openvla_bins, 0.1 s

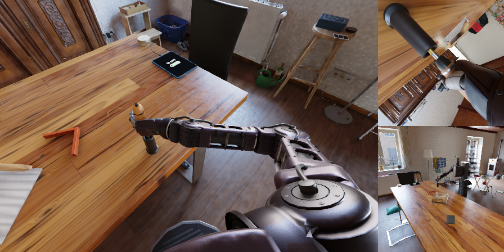R -161 -36 554, -49 -65 58, -85 51 -14, 0, tips 16 59 95, 18 62 105, 4 35 103, -10 47 101, -23 56 92. Base. Head -24 53. Camera 578, 0 -60 -80

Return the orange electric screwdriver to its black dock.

128 128 129 128 128 128 0 128 128 128 128 128 128 128 128 128 128 128 128 128 128 128 128 128 128 128 128
